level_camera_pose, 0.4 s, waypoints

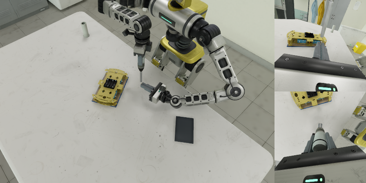R 14 771 766, -1 100 0, 28 0 96, 35. L 24 968 760, -82 4 57, 57 0 82, 2. Base. Camera 1822, -1 80 60, 100 1 0
R503693441499600500528500596035 L506742440418504557557500582002 B500500500

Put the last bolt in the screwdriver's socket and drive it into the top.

R504693442499600500528500596025 L506742440418503557557500582004
